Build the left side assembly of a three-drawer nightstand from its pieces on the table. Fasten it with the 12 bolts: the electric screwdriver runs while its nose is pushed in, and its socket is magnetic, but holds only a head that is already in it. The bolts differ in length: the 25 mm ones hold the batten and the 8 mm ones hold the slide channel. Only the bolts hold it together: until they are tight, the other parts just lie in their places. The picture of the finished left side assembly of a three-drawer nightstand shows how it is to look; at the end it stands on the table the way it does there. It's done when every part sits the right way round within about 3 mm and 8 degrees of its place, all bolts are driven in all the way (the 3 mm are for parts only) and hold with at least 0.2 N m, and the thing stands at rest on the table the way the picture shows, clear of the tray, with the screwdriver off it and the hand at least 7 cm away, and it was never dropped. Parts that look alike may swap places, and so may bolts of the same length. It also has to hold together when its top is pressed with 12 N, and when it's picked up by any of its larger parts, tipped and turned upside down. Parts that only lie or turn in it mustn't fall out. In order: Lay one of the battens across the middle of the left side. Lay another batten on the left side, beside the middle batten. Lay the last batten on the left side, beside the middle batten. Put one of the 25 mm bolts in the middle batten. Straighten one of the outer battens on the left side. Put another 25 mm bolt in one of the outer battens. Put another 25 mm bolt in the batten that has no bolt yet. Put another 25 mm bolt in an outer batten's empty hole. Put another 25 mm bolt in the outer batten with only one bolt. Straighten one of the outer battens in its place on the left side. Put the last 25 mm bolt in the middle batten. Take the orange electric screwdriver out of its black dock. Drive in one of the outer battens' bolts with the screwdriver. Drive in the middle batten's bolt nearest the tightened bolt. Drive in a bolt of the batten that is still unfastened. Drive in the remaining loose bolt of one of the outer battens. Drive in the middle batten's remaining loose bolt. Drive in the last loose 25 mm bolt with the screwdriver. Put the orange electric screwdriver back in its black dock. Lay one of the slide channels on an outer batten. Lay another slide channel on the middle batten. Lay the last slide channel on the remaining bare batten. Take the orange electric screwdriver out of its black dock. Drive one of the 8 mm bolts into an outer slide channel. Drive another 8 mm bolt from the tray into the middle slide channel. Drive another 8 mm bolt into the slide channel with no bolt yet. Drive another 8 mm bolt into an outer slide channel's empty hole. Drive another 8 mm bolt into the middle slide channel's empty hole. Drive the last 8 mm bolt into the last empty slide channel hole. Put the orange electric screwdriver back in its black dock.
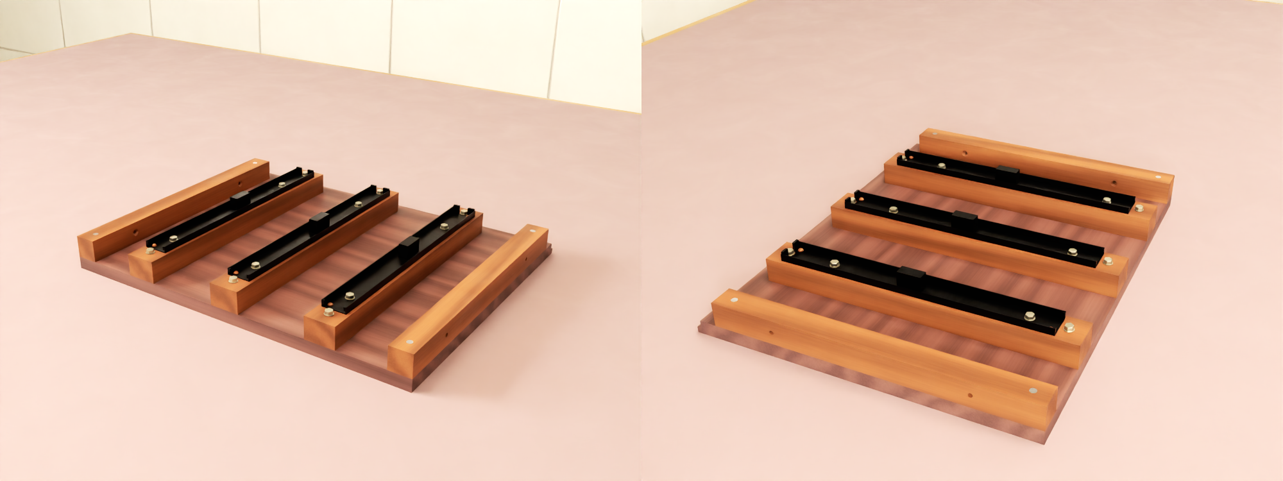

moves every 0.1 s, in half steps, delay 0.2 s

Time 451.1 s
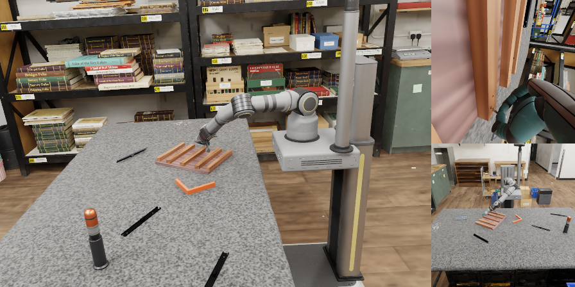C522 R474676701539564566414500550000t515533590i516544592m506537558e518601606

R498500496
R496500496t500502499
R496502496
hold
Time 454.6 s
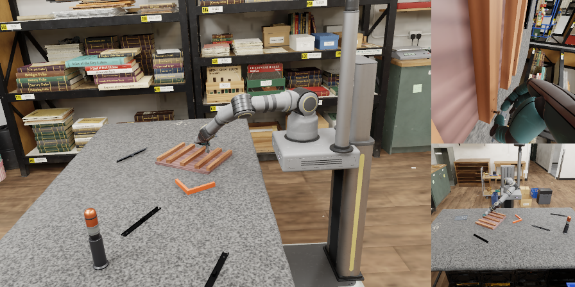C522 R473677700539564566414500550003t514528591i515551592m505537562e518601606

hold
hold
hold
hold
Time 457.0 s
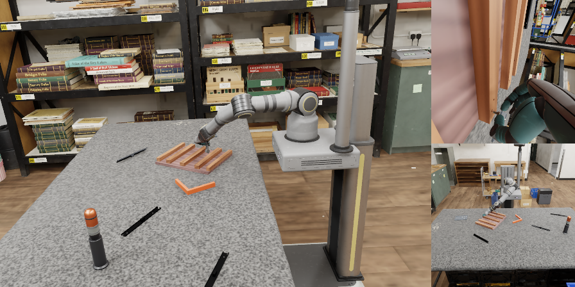C522 R473677700539564566414500550003t514528591i515551592m505537562e518601606

R500470500
R500464500
R500466500
R500472500
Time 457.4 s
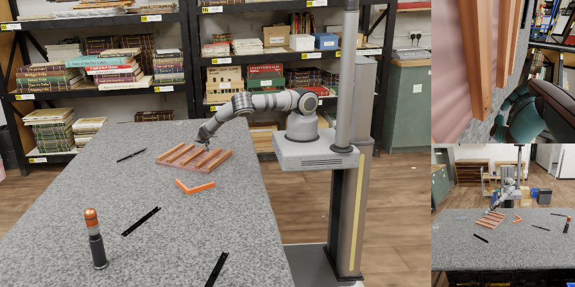C522 R473673700539564566414500550003t514528591i515551592m505537562e518599606

R500482500
hold
hold
R500498502
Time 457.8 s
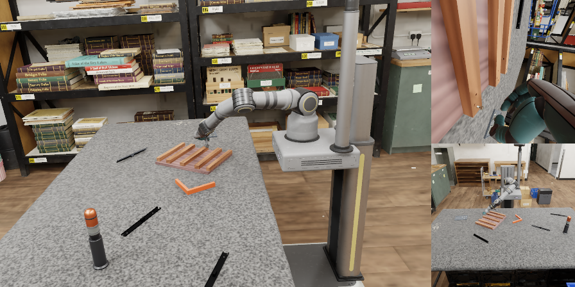C522 R473669699539564566414500550003t514528591i515551592m505537562e519595605

hold
hold
hold
hold
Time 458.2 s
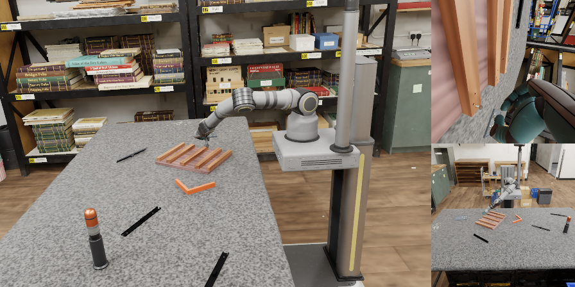C522 R473669700539564566414500550003t514528591i515551592m505537562e519595605

hold
hold
hold
hold
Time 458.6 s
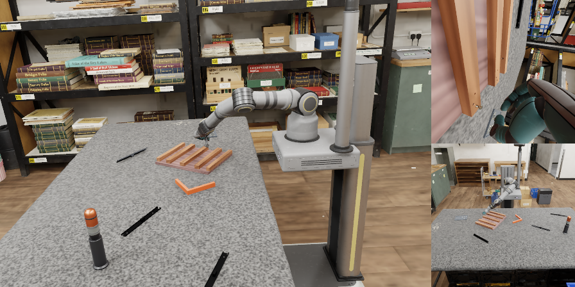C522 R473669700539564566414500550003t514528591i515551592m505537562e519595605

hold
hold
hold
hold
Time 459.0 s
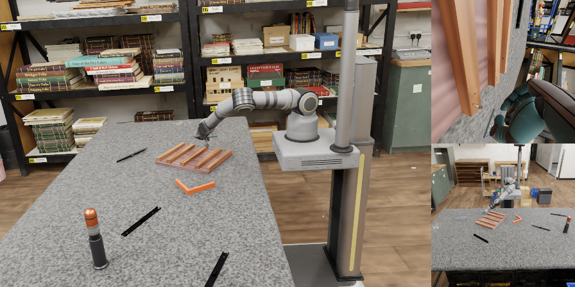C522 R473669700539564566414500550003t514528591i515551592m505537562e519595605

hold
Rt500499501i500501502m500500501
Rt500493507i499509509m500500510
Rt500480513i498522513m499508527
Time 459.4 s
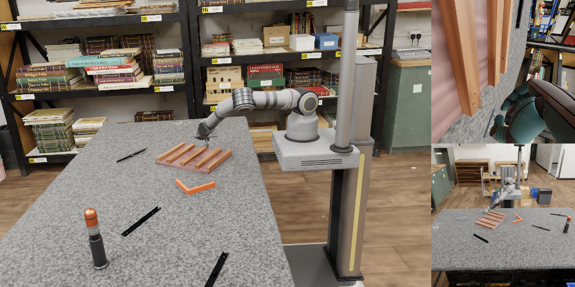C522 R473669700539564566414500550003t514528591i515551592m505537562e519595605

Rt500470512i501531510m498532539
Rt500470505i502526503m498550531
Rt499481500i504514499m500544515
Ri503506499m501522502
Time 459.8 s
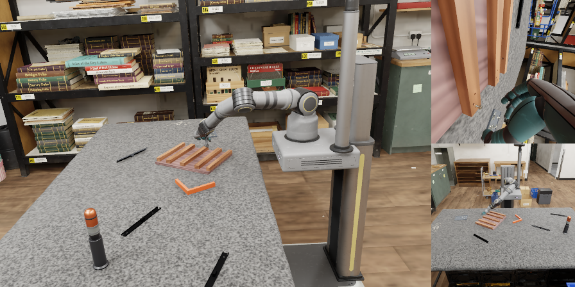C522 R473669700539564566414500550051t514504605i514580606m503554598e519595605

Rt499496499m501509499
hold
hold
hold
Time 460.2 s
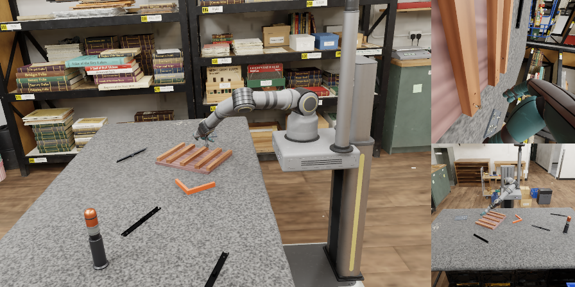C522 R473669700539564566414500550081t513490603i517588605m504588605e519595605

R502500498498500500500
R502500496496500502500t500501501i500499500m500499500
R502498486489500505500t499511501i500494500m500494500
R503498477483500510500t500517501i500489500m500488500
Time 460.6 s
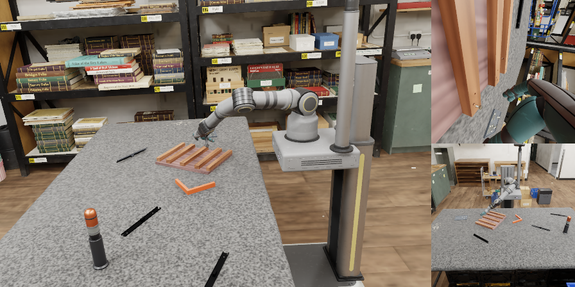C522 R473669699539564566414500550081t513490603i517588605m504590605e519595605

R506496465474500515500i500490500m500488500
R511496456468500520500t500512500i500490500m500488500
R512494448462500523500t500506500i500490500m500488500
R514496444460500523500t500505500i500498500m500499500
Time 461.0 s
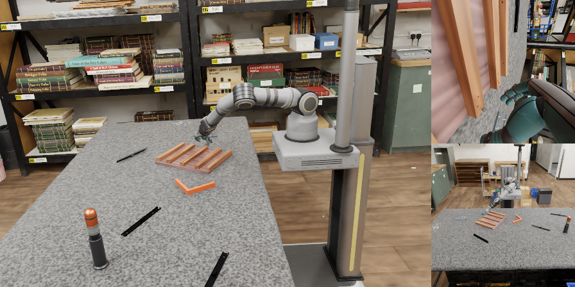C522 R473669696535572560414500550058t513506604i517576605m504577605e520590605

R511496442458500523500t501515498i500493499m500497499
R511496440458500523500t501525495i500487498m500494499
R511496440458500523500t501524495i500485498m500491499
R513496442458500523500t499489502i500503501m500498501
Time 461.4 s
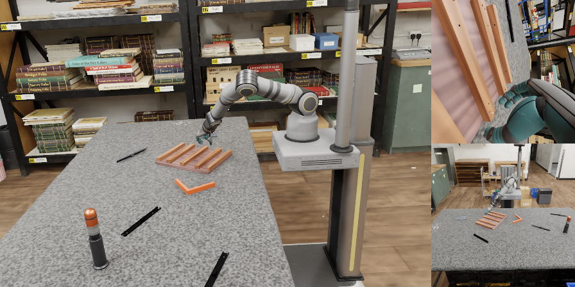C522 R475669686525587543414500550038t513518604i517566605m504571605e523578607

R513496442458500523500
R511496442458500523500t499482503
R510496446460500523500
R511498452464500520500
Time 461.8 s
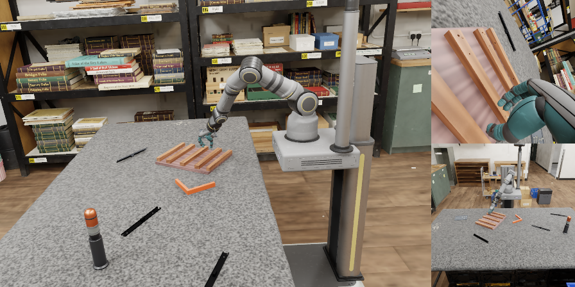C522 R477669677513597522414500550037t513516605i517565606m504566605e528567614

R508498463472500515500
R507498473479498512500
R504498483
hold
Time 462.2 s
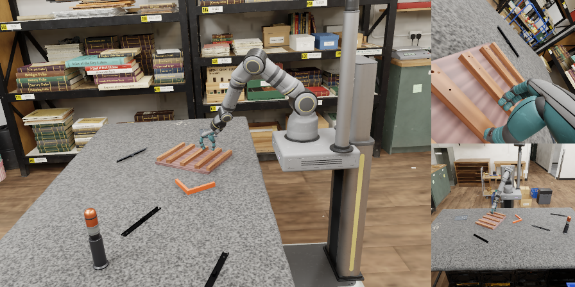C522 R478669669503600504413500550042t512512605i517566606m504567605e533560623

hold
R500498500498500500500
hold
hold
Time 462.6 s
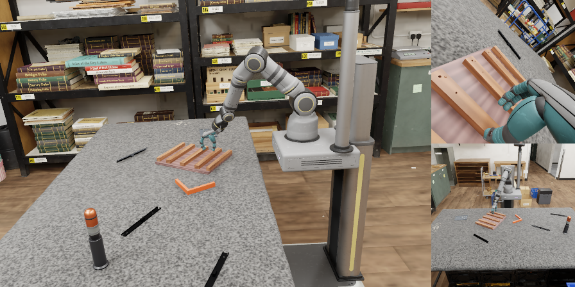C522 R479669667500600501413500549042t512512605i517566606m504567605e535558625

R498500500
hold
hold
hold
hold
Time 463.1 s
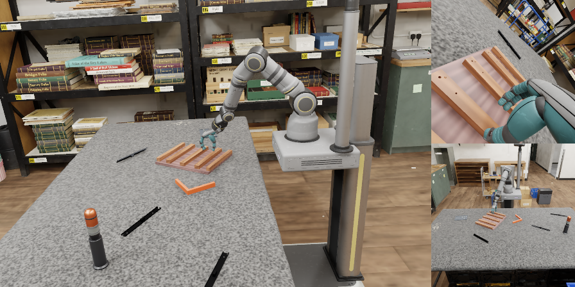C522 R478669667500600500413500550042t512512605i517566606m504567605e535558626

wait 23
R500504500
R498510500
R498518500
R496528498
R496538498
R496542498
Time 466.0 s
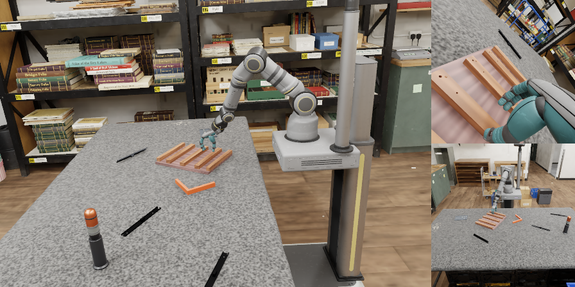C522 R478670667500600500413500550042t512512605i517566606m504567605e534559625

R496542498e470536485
R498536500
R498526500
R498516500
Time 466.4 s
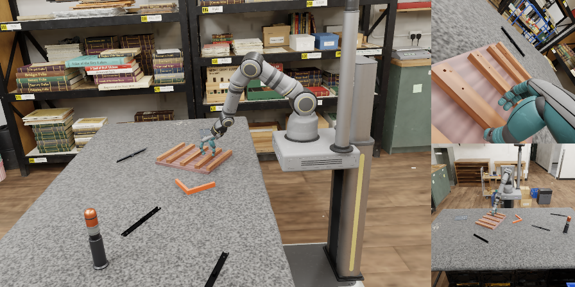C522 R478676667500600500413500550042t512512605i517566606m504567605e530564624

R498508500
hold
hold
hold
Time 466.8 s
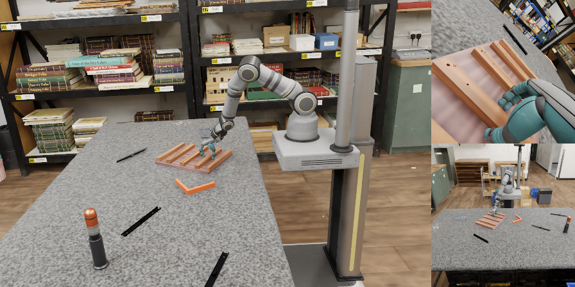C522 R477679667500600500413500550042t512512605i517566606m504567605e527567623

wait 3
Rt500506500i500494500m500495500
hold
Rt500506500i500494500m500495500
Rt500505500i500493500m500495500
Rt500505500i500493500m500495500
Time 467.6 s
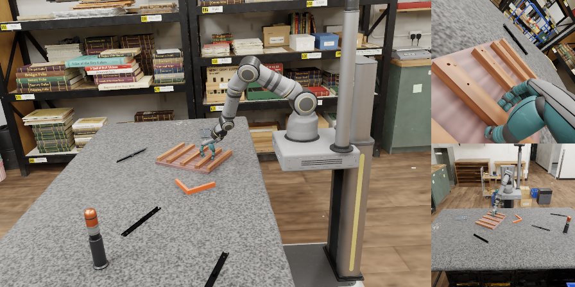C522 R477680667500600500413500550034t513516605i517562606m504563605e527567623

Rt500500499i500493500m500495500
Rt500499500i500493500m500495500
Ri500498500m499495500
Ri500499499m499495500
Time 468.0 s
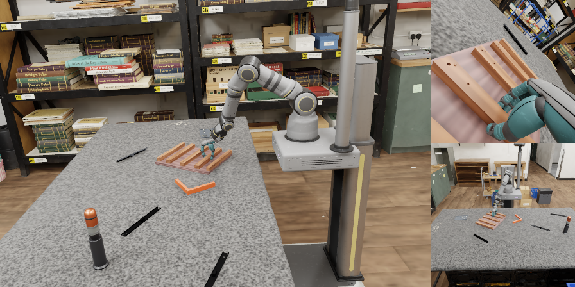C522 R477680667500600500413500550024t513519605i517555606m504557605e527567623

Rm500494500
Rt500505499i500494499m500499499
Rt501510498i500492498m500499498
Rt501514497i500490497m500497498
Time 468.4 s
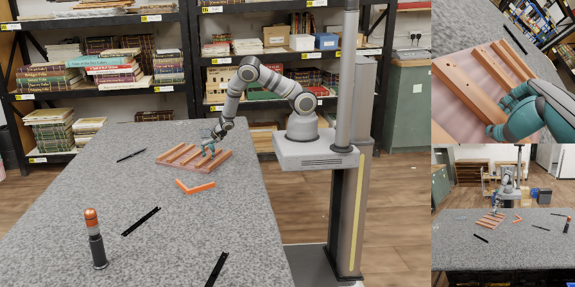C522 R477680667500600500413500550023t512517605i517553606m503553606e527567623

Ri500490497
hold
hold
hold
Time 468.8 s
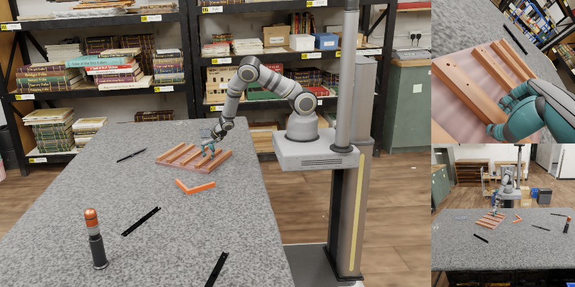C522 R477680667500600500413500550021t513519605i518552606m503553605e527567623

hold
hold
hold
hold
hold
hold
hold
hold
hold
Ri499490497
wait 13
R500500500m501496498
R500502500
hold
R502502500m500497499
R502504500
R500504500
hold
Rt501510498i499491497m500497499
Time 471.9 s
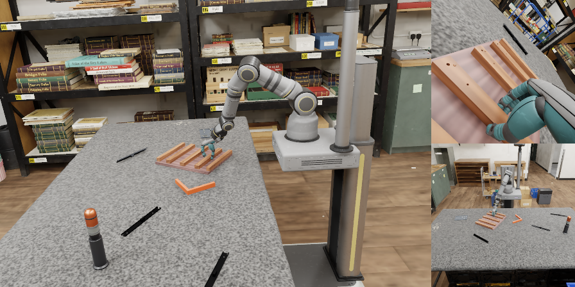C522 R477680667500600500413500550021t513519605i518552606m504553605e527567623

Rm500497499
R502510500
hold
hold
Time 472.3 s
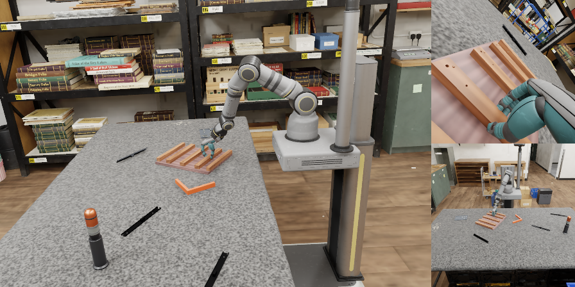C522 R477679667500600500413499550016t513521604i517549605m504551604e527567623

Rt500511497
hold
hold
hold
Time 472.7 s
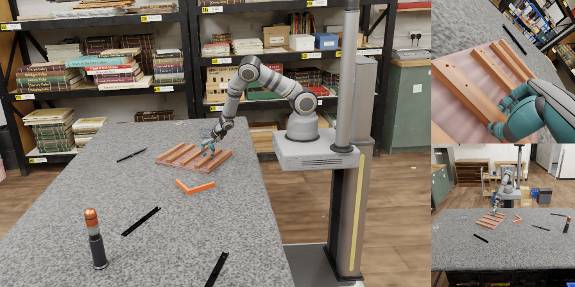C522 R477679667500600500413500550016t513521604i517549605m504551605e527567623

hold
hold
hold
Rt501511498
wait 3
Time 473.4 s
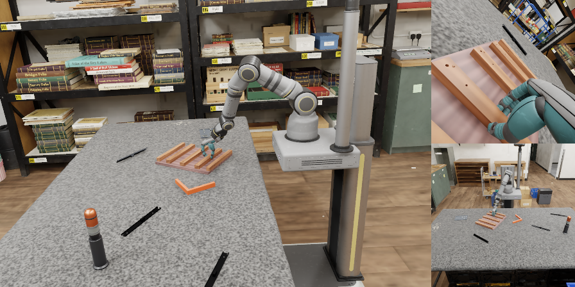C522 R477679667500600500413500550016t513521604i517549605m504551605e527567623

hold
hold
hold
Rm500497499
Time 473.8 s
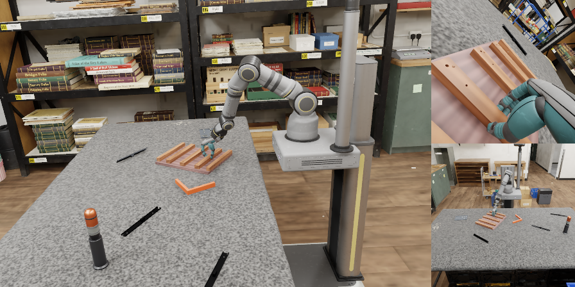C522 R477679667500600500413500550015t513522604i517549605m504551605e527567623

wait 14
Rt500505499i500496499m500498500
Rt500499500i500501500m500501500
hold
Rt500498500i500501500m500502500
Rt500498500i500501500m500502500
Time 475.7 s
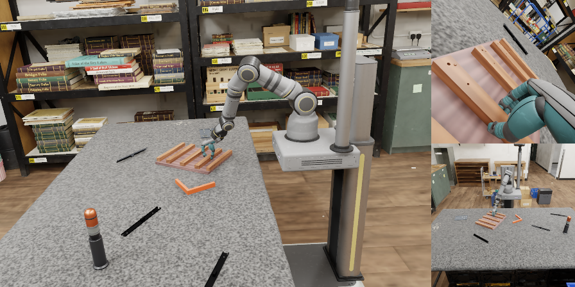C522 R477680667500600500413500550016t513522604i517551606m504551605e527567623

Rt500497500i500503500m500503500
Rt500492500i500513499m500510500
Rm500510500
Rt500496500m500508500
Ri501503500
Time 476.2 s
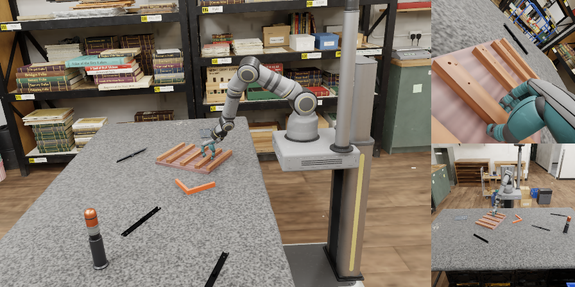C522 R478680667500600500413500550026t512518604i517556606m504557605e527568623

hold
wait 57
R500496500
R500492500
R500482500
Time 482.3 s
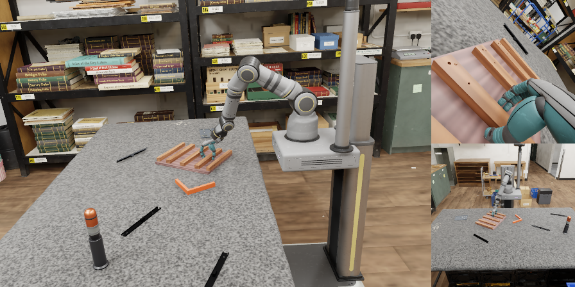C522 R477680667500600500413500550039t512513604i518565605m504565605e527568623

R500468500
R500448500
R500430500
R500422502
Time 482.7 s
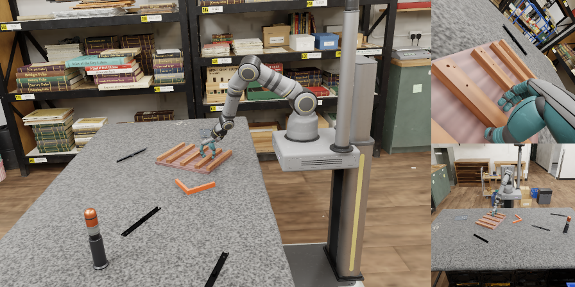C522 R478678667500600500413500550039t512513604i518565605m504565605e528566623

R500424504
R500438504
R500456502
R500474502
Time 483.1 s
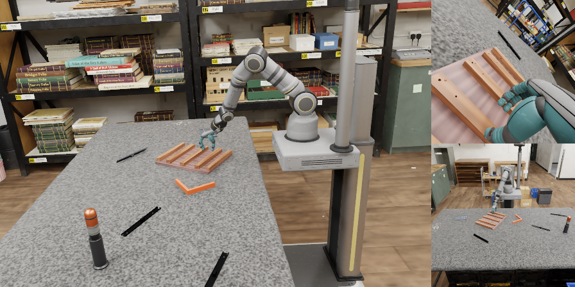C522 R477667667500600500413500550039t512513604i518565605m504565605e535557625

hold
hold
hold
hold
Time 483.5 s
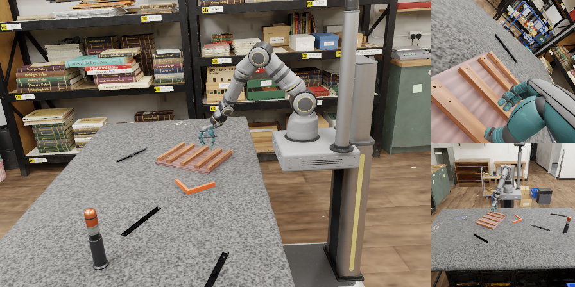C522 R478661667500600500413500550039t512513604i518565605m504565605e540553627

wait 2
Ri499501500m500499500
Rt500495501i499507501m500492497
Rt500486501i497516501m500479483
Rt500481500i496518500m501474466
Rt500482498i496516497m502483467
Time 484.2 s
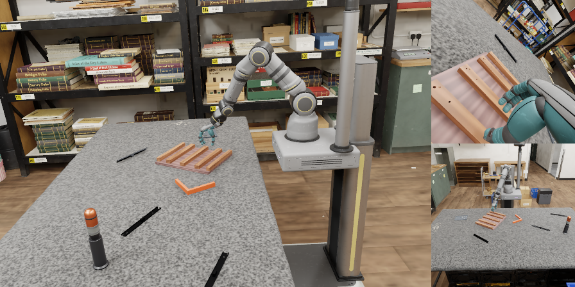C522 R478661667500600500413500550041t512511605i517570606m503559603e540553627

Rm501493479
Rm500499490
Rm500499495
Rm500500497
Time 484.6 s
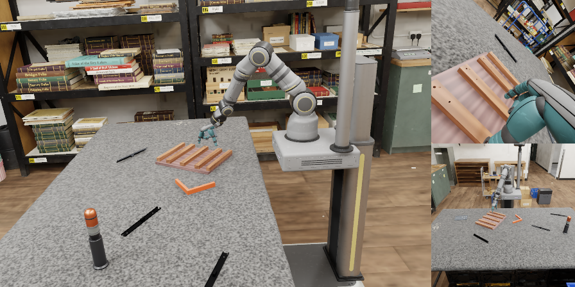C522 R478661667500600500413500550059t512491604i513588604m505537567e540553627

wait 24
R498500504500504500500
R495502511498508500500t500507501i500494501
R493506523498516498500t501510499i500487496
R490508535496524498500t500513493i500483488
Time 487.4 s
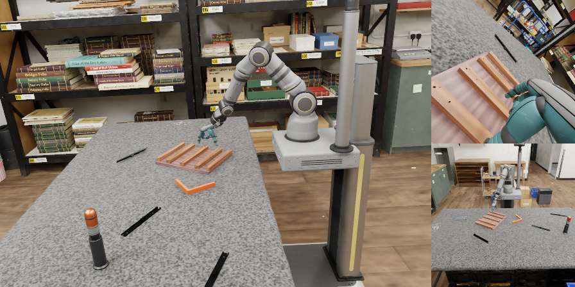C522 R478661667500600500413500550060t512490603i513589604m505537563e540553627

R486510550494534499500t500513487i500487487
R481512561494542501500t500510489i501490492
R480512567494546501500t501511493i501490498
R478514571492548501500t501510497i501489500
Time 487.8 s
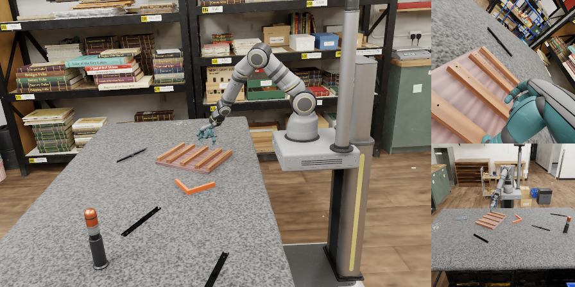C522 R476662671501600498419502559036t513505598i513570594m505537563e538555629

R480514573492548501500t501509499i501488500
R478516573492548501500t501510500
R479516575492548501500t501507500i501494500
R479518575494548503500t501505500i501496500
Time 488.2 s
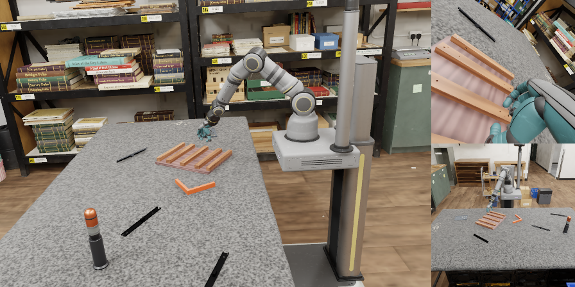C522 R473665682500600494437505577017t514517591i514557592m505536563e534560633

R479518575494548503500t500503500i500499500
R478516573494548503500t499498499i500496498m500500499
R479514565494544503500t500501498i501494497m500500497
R482512556495540505500t500503498i501493497
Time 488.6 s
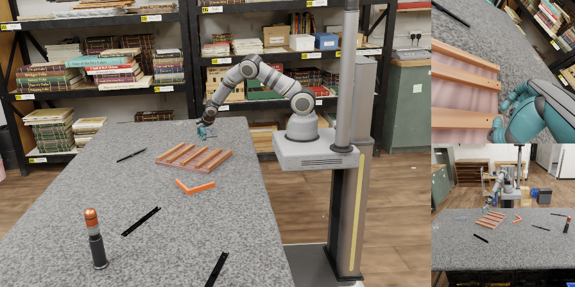C522 R470667694497599490459508591006t515525591i515551592m505536563e530568638

R487510544496530504500m500500497
R492506533498522502500t500503499m500500497e494528521
Rt500501501i499505502m500500502
Rt500501502i499506503m500501503
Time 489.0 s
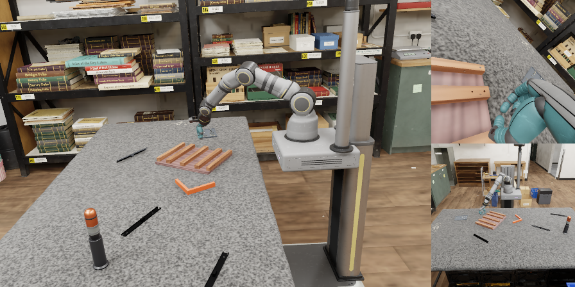C522 R467670703493599488481510598001t515527589i516545589m505536559e526576642

R500500504
Rm500500502
hold
hold
